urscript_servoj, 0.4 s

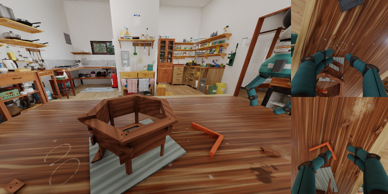R joints 105 87 -111 98 -74 68 9, 441 -413 194, 0 0 -100, -96 -29 0, 38, tips 0 -28 146, 12 27 147, -12 27 147. L joints 100 83 -85 100 -74 87 62, 448 338 291, 0 0 -100, 91 41 0, 29, tips 0 24 146, 12 -23 147, -12 -23 146. Torso joints 485. Base. Head -5 20. Camera 201 -9 322, 93 -9 -34, -9 -100 0
servoj([1.8262, 1.5098, -1.9353, 1.7126, -1.2832, 1.1885, 0.1497]) # right
rq_move(178) # right
set_thumb([0.000, -0.028, 0.146]) # right
set_index([0.012, 0.027, 0.147]) # right
set_middle([-0.012, 0.027, 0.147]) # right
servoj([1.7426, 1.4528, -1.4748, 1.7539, -1.2872, 1.5255, 1.0763]) # left
rq_move(196) # left
set_thumb([0.000, 0.024, 0.146]) # left
set_index([0.012, -0.023, 0.147]) # left
set_middle([-0.012, -0.023, 0.146]) # left
set_torso([0.485])
set_base([0.000, 0.000, 0.0000])
set_head([-0.0946, 0.3512])

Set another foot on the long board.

servoj([1.7747, 1.5238, -1.9472, 1.6880, -1.2869, 1.1352, -0.3677]) # right
rq_move(179) # right
servoj([1.7479, 1.4572, -1.4721, 1.7599, -1.2878, 1.5284, 1.0803]) # left
rq_move(195) # left
set_torso([0.484])
